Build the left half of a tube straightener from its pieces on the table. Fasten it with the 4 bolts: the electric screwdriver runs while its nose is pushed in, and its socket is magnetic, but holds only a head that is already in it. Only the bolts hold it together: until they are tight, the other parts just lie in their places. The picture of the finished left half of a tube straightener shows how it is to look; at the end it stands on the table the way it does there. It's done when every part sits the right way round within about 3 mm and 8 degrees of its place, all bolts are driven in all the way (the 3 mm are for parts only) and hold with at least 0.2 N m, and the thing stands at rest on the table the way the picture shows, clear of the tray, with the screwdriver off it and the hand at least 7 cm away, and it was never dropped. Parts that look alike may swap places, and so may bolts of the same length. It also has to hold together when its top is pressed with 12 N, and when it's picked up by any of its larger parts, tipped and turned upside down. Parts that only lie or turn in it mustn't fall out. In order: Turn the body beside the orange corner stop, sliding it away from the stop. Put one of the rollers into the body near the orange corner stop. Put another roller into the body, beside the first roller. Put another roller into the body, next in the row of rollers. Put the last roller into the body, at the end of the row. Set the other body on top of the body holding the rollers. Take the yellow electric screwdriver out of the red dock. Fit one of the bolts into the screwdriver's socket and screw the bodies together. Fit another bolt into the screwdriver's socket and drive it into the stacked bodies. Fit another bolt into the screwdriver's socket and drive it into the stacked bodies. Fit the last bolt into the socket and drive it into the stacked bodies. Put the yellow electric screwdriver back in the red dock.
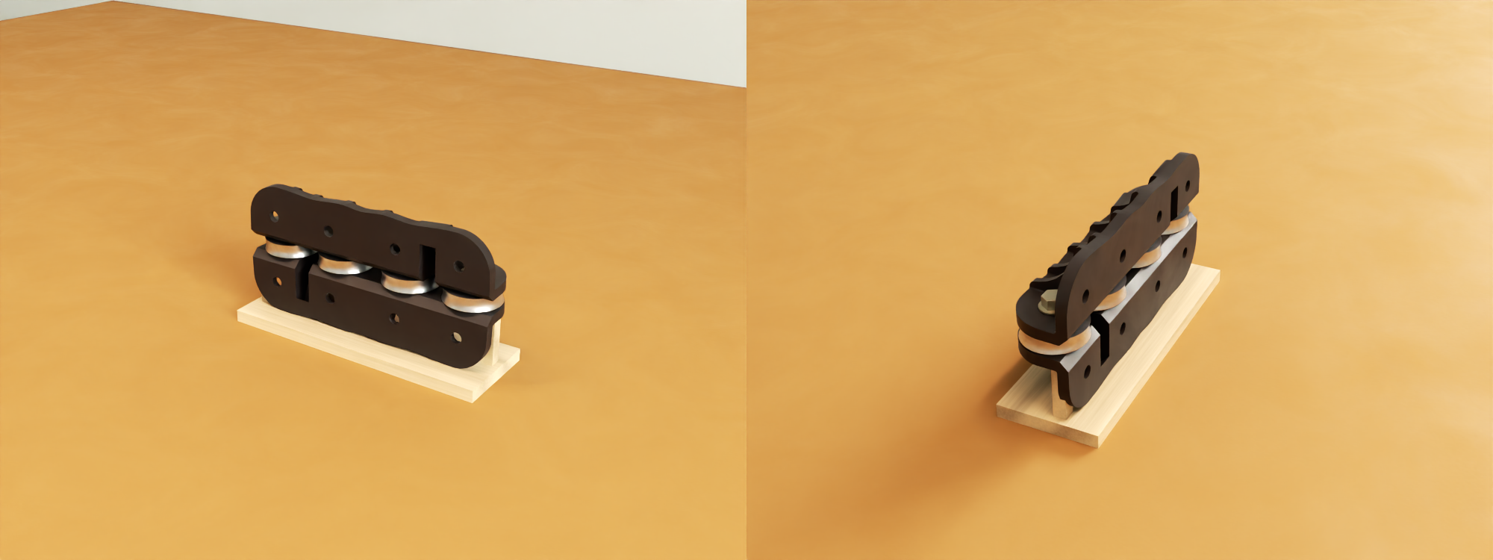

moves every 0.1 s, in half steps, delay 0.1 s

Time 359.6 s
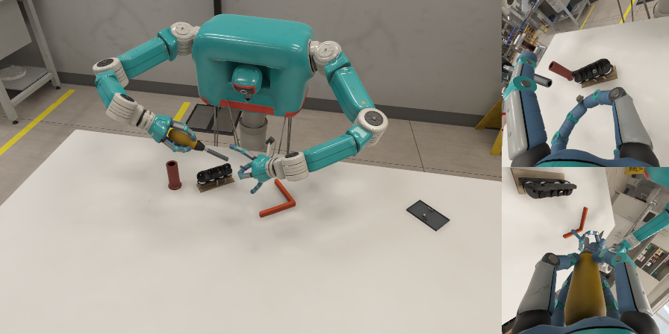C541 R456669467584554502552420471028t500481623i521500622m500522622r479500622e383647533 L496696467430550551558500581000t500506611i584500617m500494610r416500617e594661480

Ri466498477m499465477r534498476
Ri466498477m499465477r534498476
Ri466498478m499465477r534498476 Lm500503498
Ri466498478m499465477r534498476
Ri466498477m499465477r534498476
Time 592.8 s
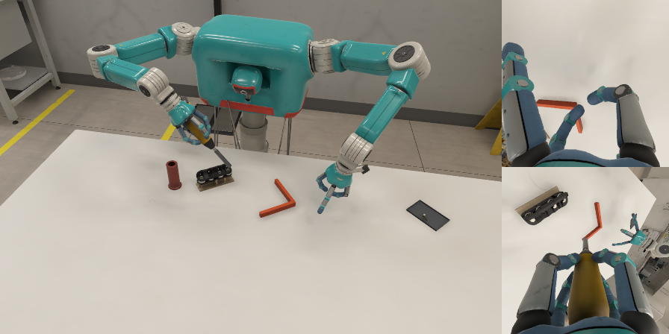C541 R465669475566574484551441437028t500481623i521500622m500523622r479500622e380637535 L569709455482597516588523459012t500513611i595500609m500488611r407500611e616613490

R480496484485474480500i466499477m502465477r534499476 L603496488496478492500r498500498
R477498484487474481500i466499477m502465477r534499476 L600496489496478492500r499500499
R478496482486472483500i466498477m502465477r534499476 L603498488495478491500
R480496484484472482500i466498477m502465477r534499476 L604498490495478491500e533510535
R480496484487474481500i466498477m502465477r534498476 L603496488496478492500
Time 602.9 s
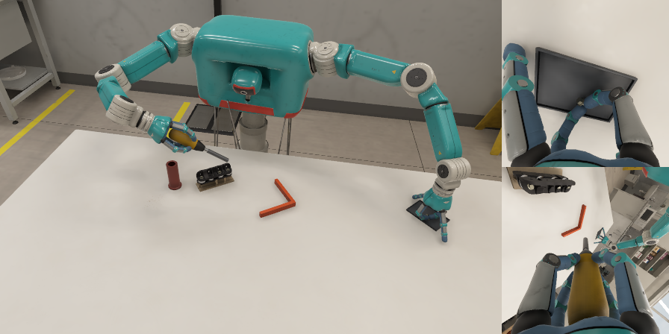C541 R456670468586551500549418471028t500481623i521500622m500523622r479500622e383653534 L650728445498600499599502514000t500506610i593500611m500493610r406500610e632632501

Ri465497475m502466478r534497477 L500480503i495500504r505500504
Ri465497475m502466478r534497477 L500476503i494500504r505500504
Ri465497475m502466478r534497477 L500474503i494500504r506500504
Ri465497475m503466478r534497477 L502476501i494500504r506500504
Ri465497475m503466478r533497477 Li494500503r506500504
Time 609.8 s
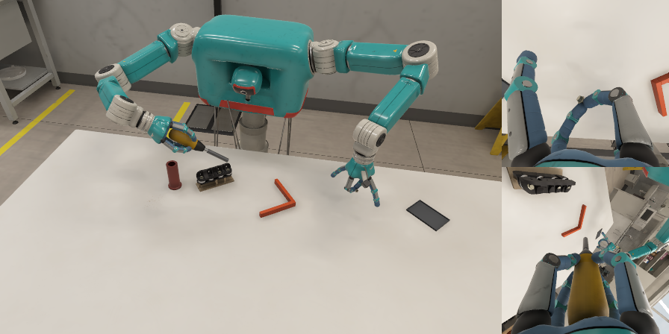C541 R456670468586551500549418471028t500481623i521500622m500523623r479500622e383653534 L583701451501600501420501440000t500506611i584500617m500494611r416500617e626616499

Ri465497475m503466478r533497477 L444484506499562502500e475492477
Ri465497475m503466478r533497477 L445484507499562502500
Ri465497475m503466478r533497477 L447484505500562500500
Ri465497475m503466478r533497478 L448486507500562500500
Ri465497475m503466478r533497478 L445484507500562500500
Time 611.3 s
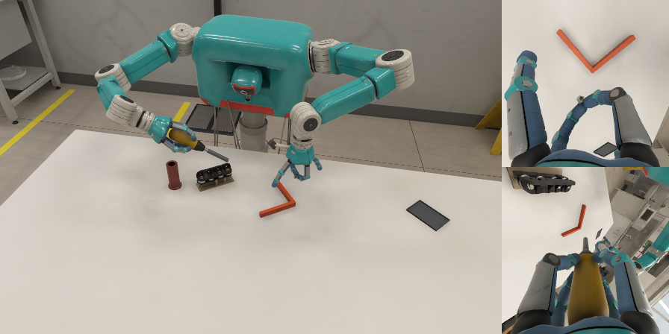C541 R456670468586551500549418471028t500481623i521500622m500523623r479500622e383653534 L538691454500600499457501590000t500506611i584500617m500494611r416500617e601614481

Ri465497475m503466478r533497477 L445484507500564500500
Ri465497475m503466478r533497477 L447486505499564502500
Ri465497475m503466478r533497477 L447486505499562504500
Ri465497475m503466478r533497477 L446488510504560508500
Ri465497475m503466478r533497477 L446490510507558516500
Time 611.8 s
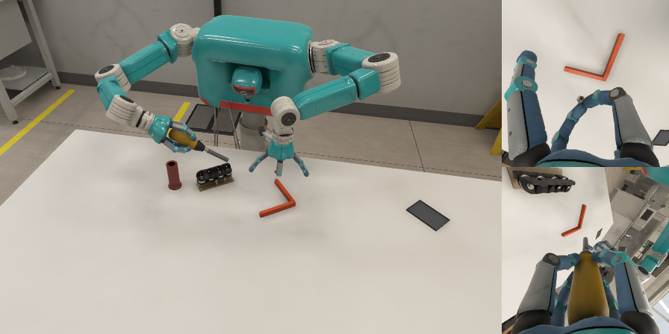C541 R456670468586551500549418471028t500481623i521500622m500523623r479500622e383653534 L523688455498600499515501599000t500506611i584500617m500494611r416500617e591615477

Ri465497475m503466478r533497477 L447494511511554527500
Ri465497475m503466478r533497477 L454500512518542538500
Rt501525485i465497475m503466478r533497477 L461504512524530546500e523550498
Ri465497475m503466478r533497477 L471510513531518551500
Ri465497475m503466478r533497478 L479512514532508552500
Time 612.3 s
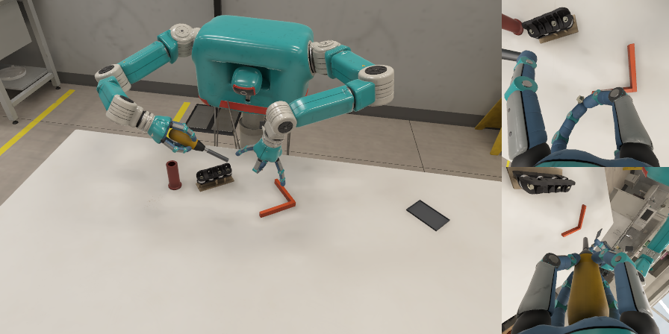C541 R456670468586551500549418471028t500481623i521500622m500523623r479500622e383653534 L509688459473595518555500583000t500506611i584500617m500494611r416500617e590624475

Ri465497475m503466478r533497478 L480514515535502552500
Ri465497475m503466478r533497477 L480518518537500553500
Ri465497475m503466478r533497477 L475522521533500548500e511604514
Ri465497475m503466478r533497477 L470524524527500540500e498608519
Ri465497475m503466478r533497477 L470522524518500528500e489590517
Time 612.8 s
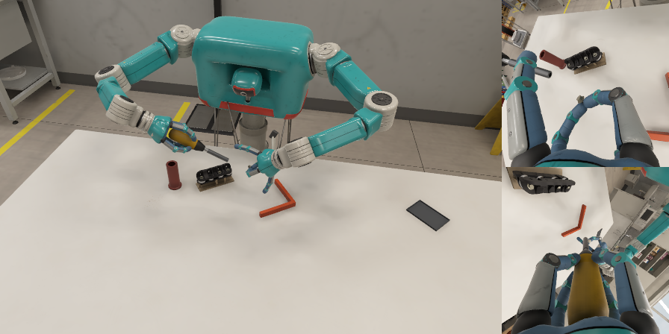C541 R456670468586551500549418471028t500481623i521500622m500523623r479500622e383653534 L502692463436562545558501582000t500506611i584500617m500494611r416500617e597647477

Ri465497475m503466478r533497477 L477520522510500513500
Ri465497475m503466478r533497477 L483508514
Ri465497475m503466478r533497477 Le494510501
Ri465497475m503466478r533497477
Ri465497475m503466478r533497477
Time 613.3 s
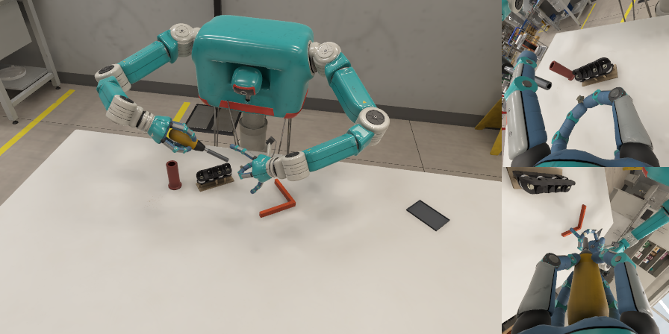C541 R456670468586551500549418471028t500481623i521500622m500523623r479500622e383653534 L496696467429549550558501582000t500506611i584500617m500494611r416500617e595660479

Ri465497475m503466478r533497477
Ri465497475m503466478r533497477
Ri465497475m503466478r533497477
Ri465497475m503466478r533497477
Ri465497475m503466478r533497477
Ri465497475m503466478r533497478
Ri465497475m503466478r533497478
Ri465497475m503466478r533497477
Ri465497475m503466478r533497477
Ri465497475m503466478r533497477
Ri465497475m503466478r533497478
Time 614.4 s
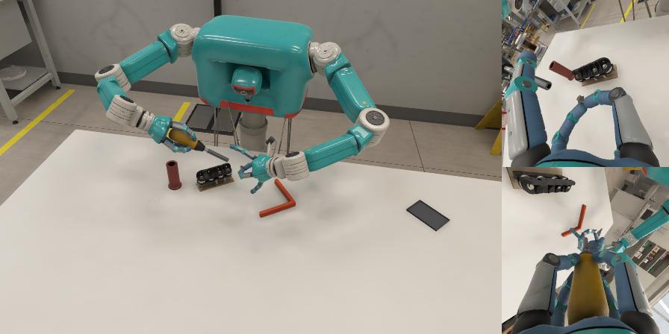C541 R456670468586551500549418471028t500481623i521500622m500523623r479500622e383653534 L496696467429550550558501582000t500506611i584500617m500494611r416500617e595661479

Ri465497475m503466478r533497478
Ri465497475m503466478r533497477
Ri465497475m503466478r533497477
Ri465497475m503466478r533497477
Ri465497475m503466478r533497478
Ri465497475m503466478r533497478
Ri465497475m503466478r533497477
Ri465497475m503466478r533497477
Ri465497475m503466478r533497477
Ri465497475m503466478r533497478
Ri465497475m503466478r533497478
Ri465497475m503466478r533497477
Ri465497475m503466478r533497477
Ri465497475m503466478r533497477
Ri465497475m503466478r533497477
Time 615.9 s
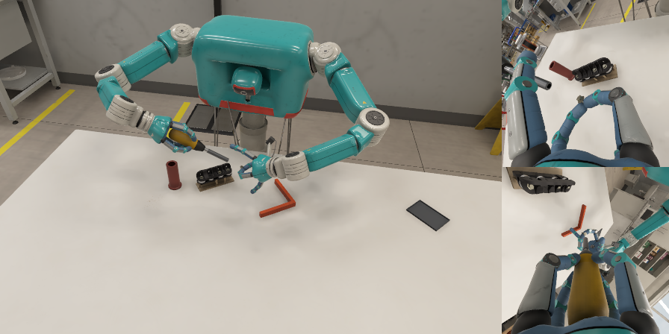C541 R456670468586551500549418471028t500481623i521500622m500523623r479500622e383653534 L496696467429550550558501582000t500506611i584500617m500494611r416500617e595661479

Ri465497475m503466478r533497477
Ri465497475m503466478r533497477
Ri465497475m503466478r533497477
Ri465497475m503466478r533497477
Ri465497475m503466478r533497477
Ri465497475m503466478r533497477 Lm500504497
Ri465497475m503466478r533497477
Ri465497475m503466478r533497477
Ri465497475m503466478r533497477
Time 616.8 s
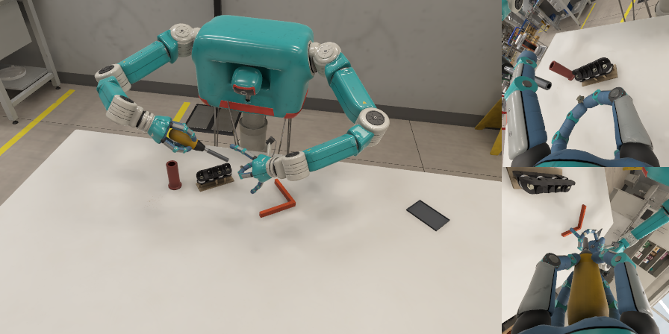C541 R456670468586551500549418471028t500481623i521500622m500523623r479500622e383653534 L496696467429550550558501582000t500506611i584500617m500494611r416500617e595661479

Ri465497475m503466478r533497477
Ri465497475m503466478r533497477
Ri465497475m503466478r533497477
Ri465497475m503466478r533497477
Ri465497475m503466478r533497477
Ri465497475m503466478r533497477
Ri465497475m503466478r533497477
Ri465497475m503466478r533497477
Ri465497475m503466478r533497477
Ri465497475m503466478r533497477
Ri465497475m503466478r533497477
Ri465497475m503466478r533497477
Ri465497475m503466478r533497477
Ri465497475m503466478r533497477
Ri465497475m503466478r533497477
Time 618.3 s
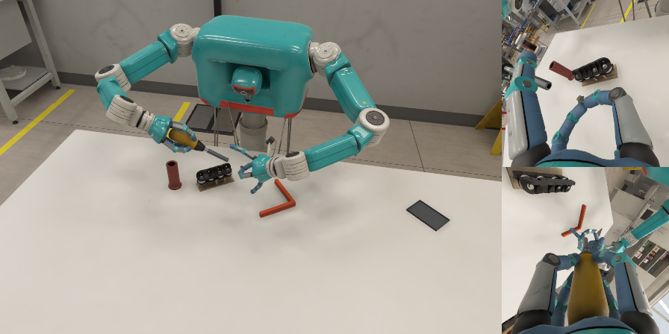C541 R456670468586551500549418471028t500481623i521500622m500523623r479500622e383653534 L496696467429550550558501582000t500506611i584500617m500494611r416500617e595661479

Ri465497475m503466478r533497477
Ri465497475m503466478r533497477
Ri465497475m503466478r533497477
Ri465497475m503466478r533497477
Ri465497475m503466478r533497477
Ri465497475m503466478r533497477
Ri465497475m503466478r533497477
Ri465497475m503466478r533497477
Ri465497475m503466478r533497477
Ri465497475m503466478r533497477
Ri465497475m503466478r533497477
Ri465497475m503466478r533497477
Ri465497475m503466478r533497477
Ri465497475m503466478r533497477
Ri465497475m503466478r533497477
Ri465497475m503466478r533497477
Ri465497475m503466478r533497477
Ri465497475m503466478r533497477
Ri465497475m503466478r533497477
Ri465497475m503466478r533497477
Ri465497475m503466478r533497477
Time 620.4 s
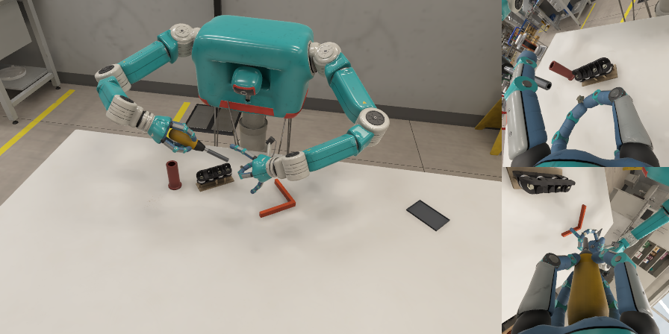C541 R456670468586551500549418471028t500481623i521500622m500523623r479500622e383653534 L496696467429550550558501582000t500506611i584500617m500494611r416500617e595661479

Ri465497475m503466478r533497477
Ri465497475m503466478r533497477
Ri465497475m503466478r533497477
Ri465497475m503466478r533497477
Ri465497475m503466478r533496477
Ri465497475m503466478r533496477
Ri465497475m503466478r533496477
Ri465497475m503466478r533496477
Ri465497475m503466478r533496477
Ri465497475m503466478r533496477
Ri465497475m503466478r533496477
Ri465497475m503466478r533496477
Ri465497475m503466478r533496477
Ri465497475m503466478r533496477
Ri465497475m503466478r533496477
Ri465497475m503466478r533496477
Ri465497475m503466478r533496477
Ri465497475m503466478r533496477
Ri465497475m503466478r533496477
Ri465497475m503466478r533496477
Ri465497475m503466478r533496477
Ri465497475m503466478r533496477
Ri465497475m503466478r533496477
Ri465497475m503466478r533496477
R502494501i465497475m503466478r533496477
R511486499500498510500i465497475m503466478r533496477
R525478497499496520500i465497475m503466478r533496477
R535472495498494524500i465497475m503466478r533496477
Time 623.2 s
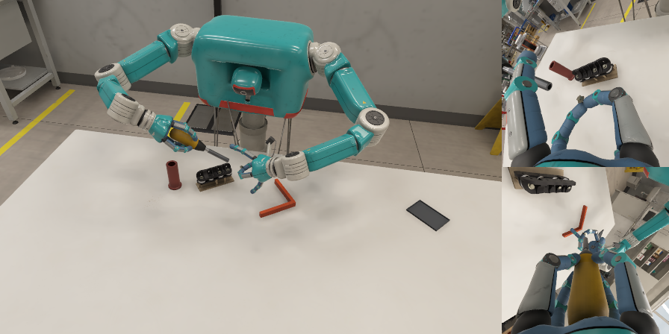C541 R458668467583555501553420472028t500481623i521500622m500523623r479500622e384651533 L496696467429550550558501582000t500506611i584500617m500494611r416500617e595661479

R538470492498492527500i465497475m503466478r533496477
R539468490498492527500i465497475m503466478r533496477
R540468492500494528500i465497475m503466478r533496477
R538474495500494526500i465497475m503466478r533496477
R537476496499494523500i465497475m503466478r533496477
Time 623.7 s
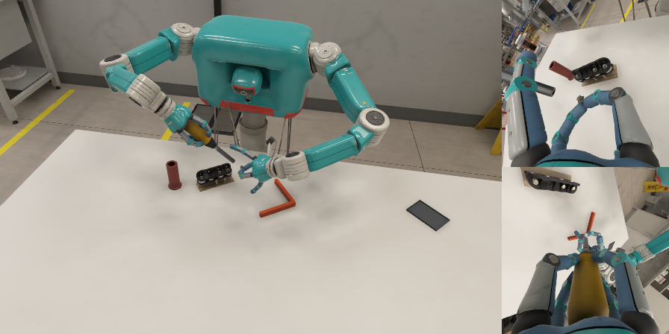C541 R468662465567574505573436476028t500481623i521500622m500523623r479500622e394639523 L496696467429550550558501582000t500506611i584500617m500494611r416500617e595661479

R528488500499496514500i465497475m503466478r533496477
R517498504499500507500i465497475m503466478r533496477
R508502506499500502500i465497475m503466477r533496477
Ri465497475m503466477r533496477
Ri465496475m503466477r533496477
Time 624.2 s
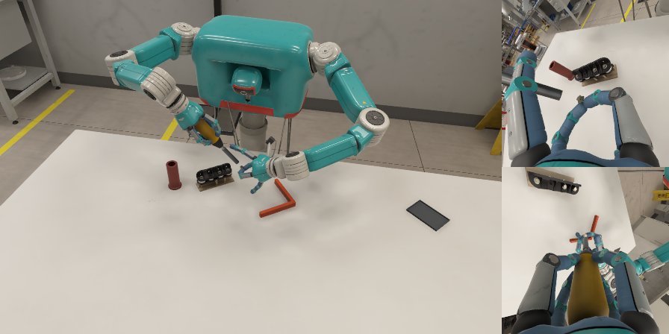C541 R473661465559580507579443479028t500481623i521500622m500523622r479500622e400633519 L496696467429550550558501582000t500506611i584500617m500494611r416500617e595661479

Ri465496475m503466478r533496477
Ri465496475m503466478r533496477
Ri465496475m503466478r533496477
Ri465496475m503466478r533496477
Ri465496475m503466478r533496477
Ri465496475m503466478r533496477
Ri465496475m503466478r533496477
Ri465496475m503466478r533496477
Ri465496475m503466478r533496477
Ri465496475m503466478r533496477
Ri465496475m503466478r533496477
Ri465496475m503466478r533496477
Ri465496475m503466478r533496477
Ri465496475m503466478r533496477
Ri465496475m503466478r533496477
Ri465496475m503466478r533496477
Ri465496475m503466478r533496477
Ri465496475m503466478r533496477
Ri465496475m503466478r533496477
Ri465496475m503466478r533496477
Ri465496475m503466478r533496477
Ri465496475m503466478r533496477
Ri465496475m503466478r533496477
Ri465496475m503466478r533496477
Ri465496475m503466478r533496477
Ri465496475m503466478r533496477
Ri465496475m503466478r533496477
Ri465496475m503466478r533496477
Ri465496475m503466478r533496477
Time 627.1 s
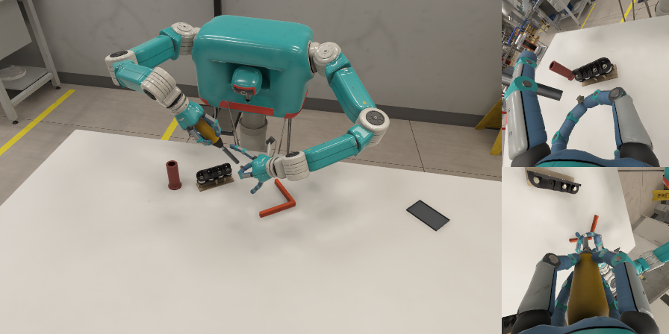C541 R473661465559580506579443479028t500481623i521500622m500523622r479500622e400633519 L496696467429550550558501582000t500506611i584500617m500494611r416500617e595661479

Ri465496475m503466478r533496477
Ri465496475m503466478r533496477
Ri465496475m503466478r533496477
Ri465496475m503466478r533496477
Ri465496475m503466478r533496477
Ri465496475m503466478r533496477
Ri465496475m503466478r533496477
Ri465496475m503466478r533496477
Ri465496475m503466478r533496477
Ri465496475m503466478r533496477
Ri465496475m503466478r533496477
Ri465496475m503466478r533496477
Ri465496475m503466478r533496477
Ri465496475m503466478r533496477
Ri465496475m503466478r533496477
Ri465496475m503466478r533496477
Ri465496475m503466478r533496477
Ri465496475m503466478r533496477
Ri465496475m503466478r533496477
Ri465496475m503466478r533496477
Ri465496475m503466478r533496477
Ri465496475m503466478r533496477
Ri465496475m503466478r533496477
Ri465496475m503466478r533496477
Ri465496475m503466478r533496477
Ri465496475m503466478r533496477
Ri465496475m503466478r533496477 L499496502
Ri465496475m503466478r533496477 L497492500502502501500
Ri465496475m503466478r533496477 L496486499502504501500e487510500
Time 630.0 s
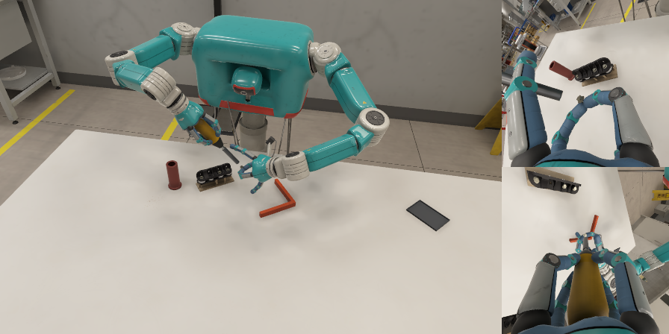C541 R473661465559580506579443479028t500481623i521500622m500523622r479500622e400633519 L496696467429550550558501582000t500506611i584500617m500494611r416500617e595661479

Ri465496475m503466478r533496477 L494484498502504501500
Ri465496475m503466478r533496477 L494486501502504501500
Ri465496475m503466478r533496477 L493484499e490506500
Ri465496475m503466478r533496477 L493484499
Ri465496475m503466478r533496477 L494488501
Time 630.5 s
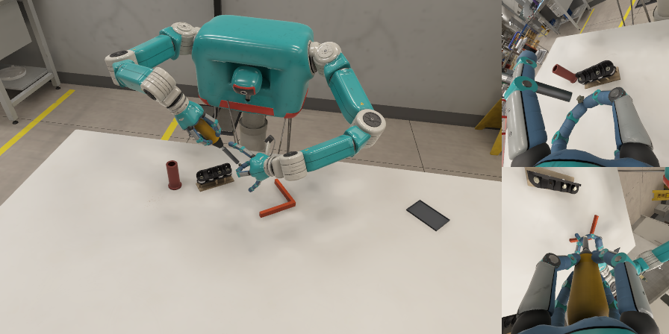C541 R473661465559580506579443479028t500481623i521500622m500523622r479500622e400633519 L494693467430548553560500580000t500506611i584500617m500494611r416500617e592662479

Ri465496475m503466478r533496477 L496490502
Ri465496475m503466478r533496477 L497492503
Ri465496475m503466478r533496477 L499494502
Ri465496475m503466478r533496477 L498496499
Ri465496475m503466478r533496477
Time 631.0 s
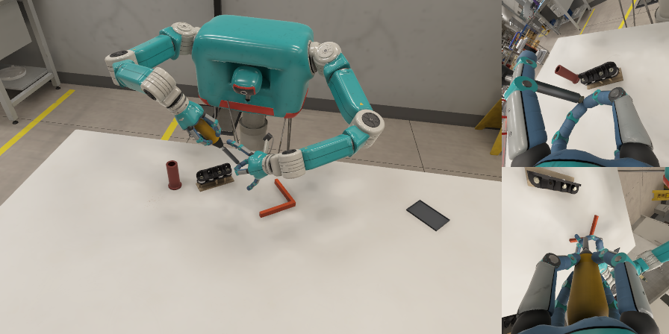C541 R473661465559580506579443479028t500481623i521500622m500523622r479500622e400633519 L493691466430548553560500580000t500506611i584500617m500494611r416500617e591662479

Ri465496475m503466478r533496477 L498498499
Ri465496475m503466478r533496477 L498496499501498498500
Ri465496475m503466478r533496477 L499496502507494495500
Ri465496475m503466478r533496477 L500496503512492492500
Rt501524485i465496475m503466478r533496477 L502496504515492491500
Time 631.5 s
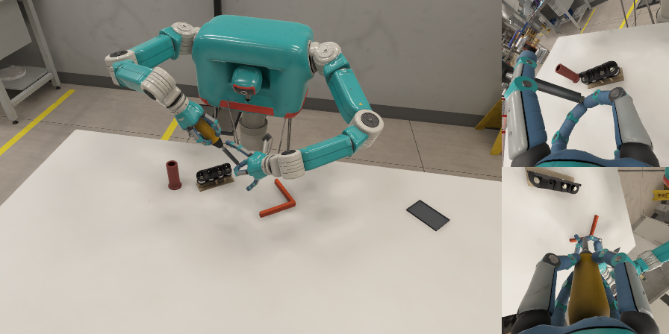C541 R473661465559580506579443479028t500481623i521500622m500523622r479500622e400633519 L493691466430548553559498581000t500506611i584500617m500494611r416500617e590662478

Ri465496475m503466478r533496477 L502494504512492492500
Ri465496475m503466478r533496477 L502494504512492492500
Rt501525485i465496475m503466478r533496477 L501494506512492495500
Ri465496475m503466478r533496477 L499496504513492497500
Ri465496475m503466478r533496477 L499496504511492499500
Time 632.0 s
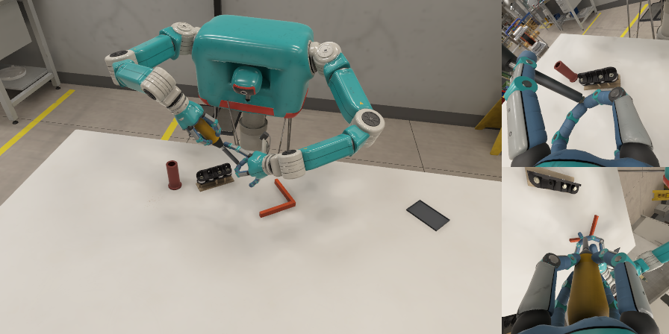C541 R473661465559580506579443479028t500481623i521500622m500523622r479500622e400633519 L493691466429547553552483584000t500507611i584500617m500494611r416500617e591661478

Ri465496475m503466478r533496477 L499496504511492499500
Ri465496475m503466478r533496477 L499496504508494499500
Ri465496475m503466478r533496477
Rt501524485i465496475m503466478r533496477 L502498501
Ri465496475m503466478r533496477 L503500503
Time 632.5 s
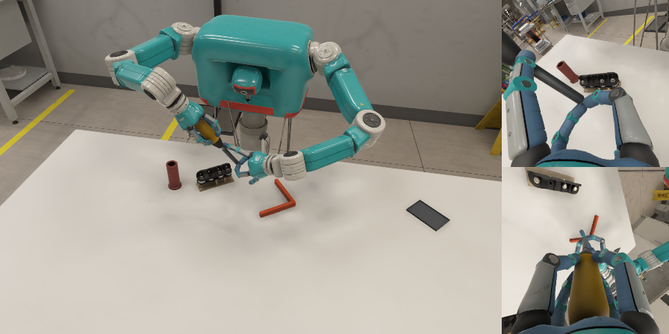C541 R473661465559580506579443479028t500481623i521500622m500523622r479500622e400633519 L493690467427543553547476585000t500507611i585500616m500494611r416500617e592662479

Rt501525485i465496475m503466478r533496477 L503502503
Ri465496475m503466478r533496477 L506504502
Ri465496475m503466478r533496477 L506506502
Ri465496475m503466478r533496477 L506506502
Ri465496475m503466478r533496477 L506504502
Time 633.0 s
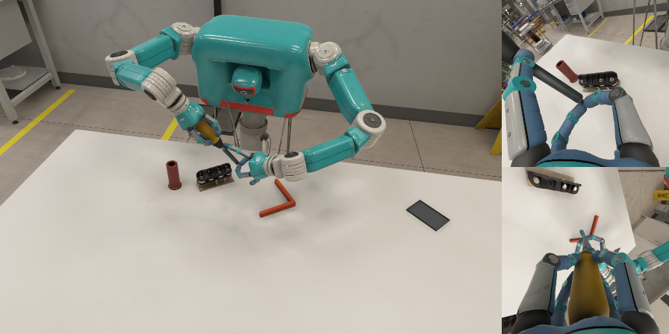C541 R473662465559580506579443479028t500481623i521500622m500523623r479500622e400633519 L494691467427543553547476585000t500507611i587500615m500493611r416500617e593663479

Rt501524485i465496475m503466478r533496477
Ri465496475m503466478r533496477
Rt501525485i465496475m503466478r533496477
Ri465496475m503466478r533496477
Ri465496475m503466478r533496477
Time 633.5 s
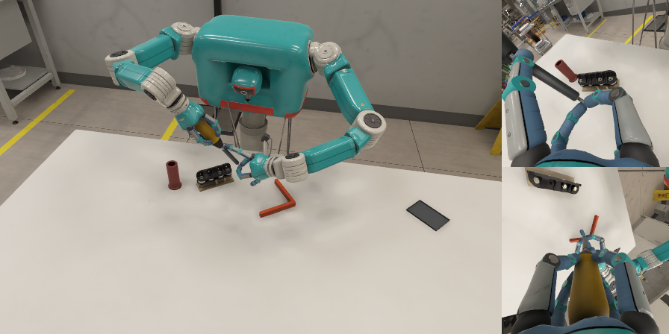C541 R473662465559580506579443479028t500481623i521500622m500523623r479500622e400633519 L494692467427543553547476585000t500507611i587500615m500493611r416500617e593663480

Rt501524485i465496475m503466478r533496477
Ri465496475m503466478r533496477
Ri465496475m503466478r533496477
Rt501525485i465496475m503466478r533496477
Ri465496475m503466478r533496477 Lm500505496
Ri465496475m503466478r533496477
Rt501524485i465496475m503466478r533496477
Ri465496475m503466478r533496477 Lt500498499
Ri465496475m503466478r533496477
Rt501525485i465496475m503466478r533496477
Ri465496475m503466478r533496477
Ri465496475m503466478r533496477
Rt501524485i465496475m503466478r533496477
Ri465496475m503466478r533496477
Ri465496475m503466478r533496477
Rt501525485i465496475m503466478r533496477
Ri465496475m503466478r533496477
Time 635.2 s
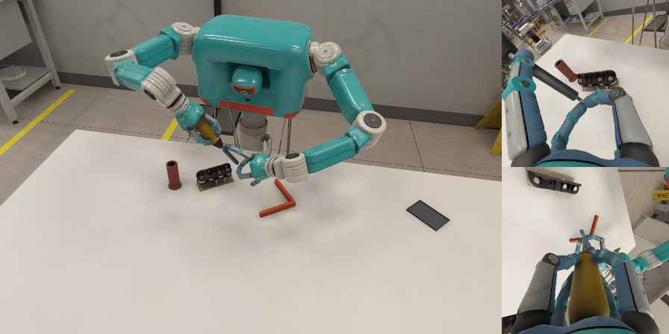C541 R473661465559580506579443479028t500481623i521500622m500523622r479500622e400633519 L494692467427543553547476585000t500507611i587500615m500493612r416500617e593663480

Ri465496475m503466478r533496477
Rt501524485i465496475m503466478r533496477
Ri465496475m503466478r533496477
Ri465496475m503466478r533496477
Ri465496475m503466478r533496477
Ri465496475m503466478r533496477
Ri465496475m503466478r533496477
Ri465496475m503466478r533496477
Ri465496475m503466478r533496477
Ri465496475m503466478r533496477
Ri465496475m503466478r533496477
Ri465496475m503466478r533496477
Ri465496475m503466478r533496477
Ri465496475m503466478r533496477
Ri465496475m503466478r533496477
Ri465496475m503466478r533496477
Ri465496475m503466478r533496477
Ri465496475m503466478r533496477
Ri465496475m503466478r533496477
Ri465496475m503466478r533496477
Ri465496475m503466478r533496477
Ri465496475m503466478r533496477
Ri465496475m503466478r533496477
Ri465496475m503466478r533496477
Ri465496475m503466478r533496477
Ri465496475m503466478r533496477
Ri465496475m503466478r533496477 Lm500506495
Ri465496475m503466478r533496477
Ri465496475m503466478r533496477 L500500503t500499499i499500501m500504497
Ri465496475m503466478r533496477 Lt500499500i499500500m500501500
Ri465496475m503466478r533496477 Lt500501500i499500500m500499500
Ri465496475m503466478r533496477 Lt500503500i499500500m500497500
Ri465496475m503466478r533496478 Lt500505500m500496500
Ri465496475m503466478r533496478 Lt500507500m500493500r498500499
